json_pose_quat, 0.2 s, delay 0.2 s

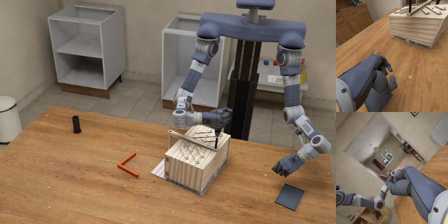R 446 -15 355, -71 70 4, 70 70 12, 0, tips 35 64 102, 20 39 67, 6 37 67, -9 33 63, -22 31 60. L 459 243 87, -30 -30 -91, -71 71 0, 4, tips 17 -33 106, 18 -61 108, 6 -43 74, -10 -40 66, -21 -39 59. Base. Camera 1864 79 1230, -81 -23 -53, -28 96 2
{"right": {"position": [0.446, -0.015, 0.355], "rotation": [0.648, -0.223, -0.657, -0.313], "gripper": 0.000, "thumb": [0.035, 0.064, 0.102], "index": [0.020, 0.039, 0.067], "middle": [0.006, 0.037, 0.067], "ring": [-0.009, 0.033, 0.063], "little": [-0.022, 0.031, 0.060]}, "left": {"position": [0.459, 0.243, 0.087], "rotation": [0.198, 0.373, -0.903, 0.082], "gripper": 0.004, "thumb": [0.017, -0.033, 0.106], "index": [0.018, -0.061, 0.108], "middle": [0.006, -0.043, 0.074], "ring": [-0.010, -0.040, 0.066], "little": [-0.021, -0.039, 0.059]}, "base": [0.000, 0.000, 0.000]}

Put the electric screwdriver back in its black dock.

{"right": {"position": [0.447, -0.016, 0.375], "rotation": [0.650, -0.223, -0.655, -0.315], "thumb": [0.034, 0.064, 0.102], "index": [0.020, 0.045, 0.059], "middle": [0.005, 0.044, 0.059], "ring": [-0.011, 0.043, 0.053], "little": [-0.021, 0.040, 0.047]}, "left": {"position": [0.460, 0.243, 0.087], "thumb": [0.018, -0.033, 0.106], "index": [0.019, -0.061, 0.108]}}
